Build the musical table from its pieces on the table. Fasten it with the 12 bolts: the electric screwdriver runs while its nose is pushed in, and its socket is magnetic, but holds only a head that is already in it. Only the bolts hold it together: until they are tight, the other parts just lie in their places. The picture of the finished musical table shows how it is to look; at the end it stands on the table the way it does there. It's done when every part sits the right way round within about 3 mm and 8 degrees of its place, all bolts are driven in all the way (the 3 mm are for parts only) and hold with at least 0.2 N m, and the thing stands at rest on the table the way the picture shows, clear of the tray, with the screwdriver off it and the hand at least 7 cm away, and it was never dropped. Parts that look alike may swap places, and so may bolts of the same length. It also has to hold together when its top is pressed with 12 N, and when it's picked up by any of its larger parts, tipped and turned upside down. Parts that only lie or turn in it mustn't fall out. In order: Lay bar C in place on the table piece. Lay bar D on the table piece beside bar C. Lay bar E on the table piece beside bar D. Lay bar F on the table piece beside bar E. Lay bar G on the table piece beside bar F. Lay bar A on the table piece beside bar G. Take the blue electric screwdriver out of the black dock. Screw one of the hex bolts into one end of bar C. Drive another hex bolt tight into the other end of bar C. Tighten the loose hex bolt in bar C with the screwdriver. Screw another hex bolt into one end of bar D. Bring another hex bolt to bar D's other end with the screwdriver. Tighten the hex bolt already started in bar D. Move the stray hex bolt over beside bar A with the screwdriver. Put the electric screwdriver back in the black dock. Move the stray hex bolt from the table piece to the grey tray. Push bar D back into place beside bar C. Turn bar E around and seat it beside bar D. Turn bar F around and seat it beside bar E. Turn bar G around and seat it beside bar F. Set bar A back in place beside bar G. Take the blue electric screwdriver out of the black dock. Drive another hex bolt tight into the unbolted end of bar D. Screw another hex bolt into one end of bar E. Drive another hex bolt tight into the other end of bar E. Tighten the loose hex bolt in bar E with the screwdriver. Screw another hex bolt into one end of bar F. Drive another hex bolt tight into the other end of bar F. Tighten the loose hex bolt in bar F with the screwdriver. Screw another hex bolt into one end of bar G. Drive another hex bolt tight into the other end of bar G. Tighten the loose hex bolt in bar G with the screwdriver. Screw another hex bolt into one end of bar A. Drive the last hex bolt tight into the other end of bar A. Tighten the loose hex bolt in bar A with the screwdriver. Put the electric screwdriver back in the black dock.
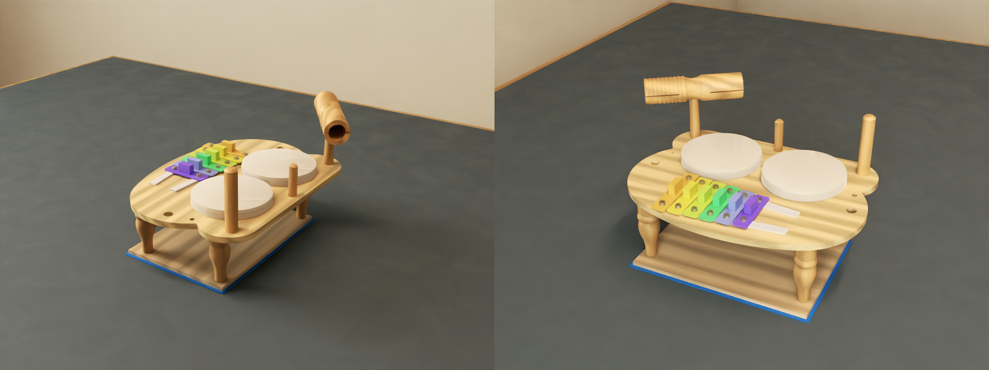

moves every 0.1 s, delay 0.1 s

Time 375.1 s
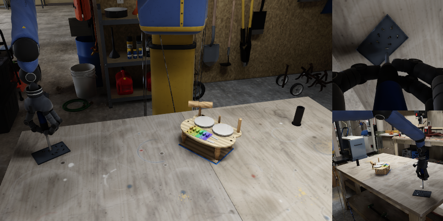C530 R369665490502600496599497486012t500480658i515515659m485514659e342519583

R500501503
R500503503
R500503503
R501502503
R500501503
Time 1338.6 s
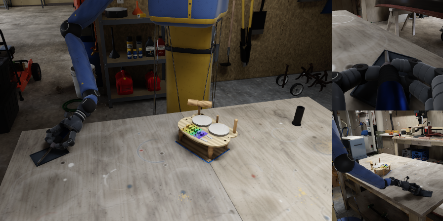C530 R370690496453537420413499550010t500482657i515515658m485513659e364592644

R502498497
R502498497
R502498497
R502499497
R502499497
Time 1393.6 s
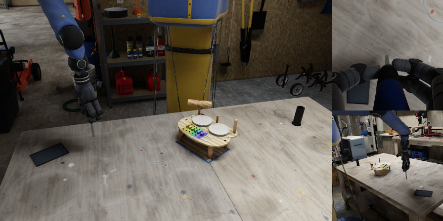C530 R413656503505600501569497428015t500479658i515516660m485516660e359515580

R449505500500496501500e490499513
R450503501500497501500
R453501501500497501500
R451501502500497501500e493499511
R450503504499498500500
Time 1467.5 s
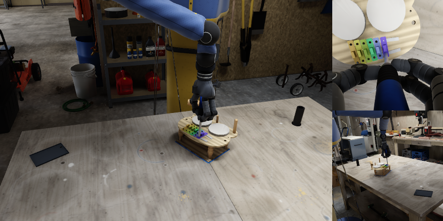C530 R536650496498600494544496410011t500480657i515514659m485514659e443521530

R502503501
R502502502t500515492
hold
R501501501
R500501501
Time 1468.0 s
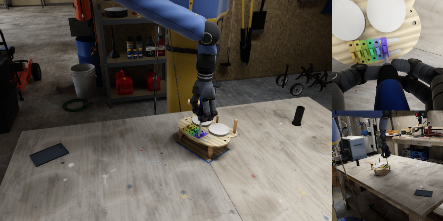C530 R536651496498600494544496410011t500480657i515514659m485514659e444522530

R499501501
hold
R500501500i500487493
hold
R501501499
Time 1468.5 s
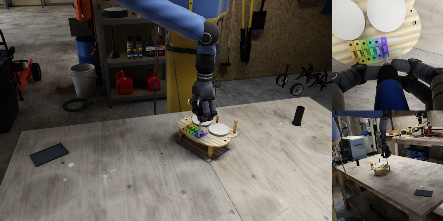C530 R536651496498600494544496410011t500480657i515514659m485514659e443522530

R501501500
R501501501
hold
hold
hold
hold
hold
Rm500489495
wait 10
R501501501
R502501500
R502502500
R502503501
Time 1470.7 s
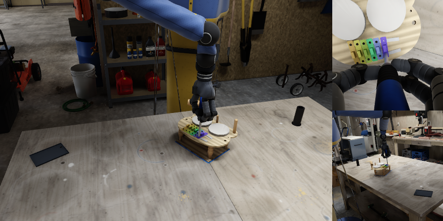C530 R536651496498600494544496410011t500480657i515514659m485514659e444522530

R502502502
hold
hold
R500501501
R499501501
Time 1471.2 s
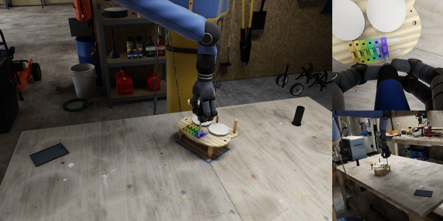C530 R536651496498600494544496410011t500480657i515514659m485514659e444522530

R499501500
R500501499
hold
R501501499
R501502500
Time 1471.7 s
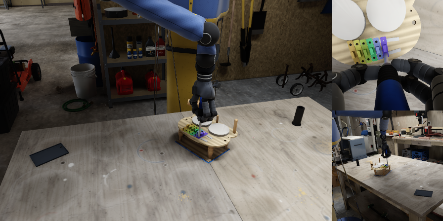C530 R536651496498600495544496410011t500480657i515514659m485514659e443522530

R501502501
hold
R501501501
Ri500487492
hold
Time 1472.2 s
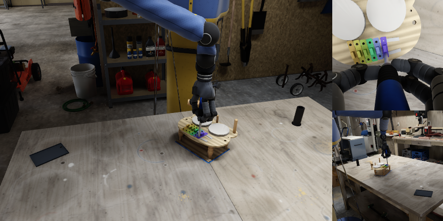C530 R536651496498600495544496410011t500480657i515514659m485514659e444522530

hold
hold
hold
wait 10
R501500501
R501499501
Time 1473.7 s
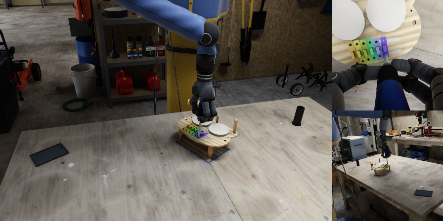C530 R536651496498600494544496410011t500480657i515514659m485514659e444522530

R501499501
R502498501
R502497501
R502496501t500515491
R501495501
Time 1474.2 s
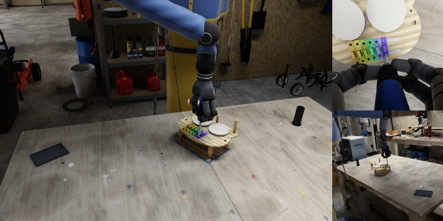C530 R536651496498600494544496410011t500480657i515514659m485514659e444522530

R501494501
R501494501
hold
R501498501
hold
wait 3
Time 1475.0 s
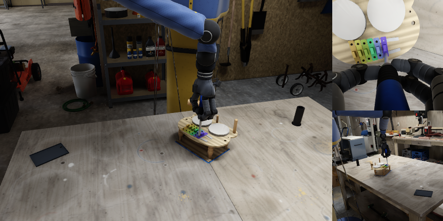C530 R536649496498600494544496410011t500480657i515514659m485514659e443521530

Rm500489495
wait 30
Ri500486492
hold
hold
hold
hold
hold
hold
hold
R500495501
R497486501
R490480502500498500500e488485500
R475482503500493500500
R461489503500489500500
R454496501501486500500e459489510
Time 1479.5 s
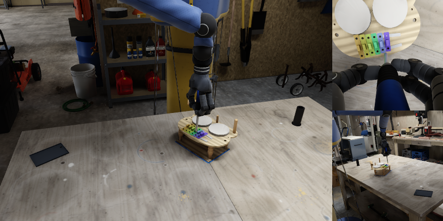C530 R530643497498600494548495412011t500480657i515514659m485514659e437516531

R452502501501484500500
R453505503501482500500e461493513
R454506504501481500500
R453506502502479500500e463492515
R452506501502478500500
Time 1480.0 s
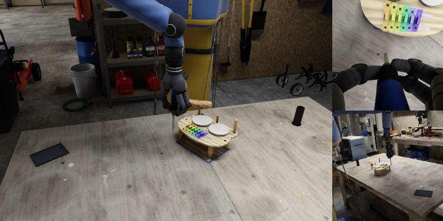C530 R504645498500600494573496432011t500480657i515514659m485514659e414510538

R451505500501477500500e467490517
R452504500501476500500
R453504502501475500500
R453504505501474500500e471490517
R453501505500474500500
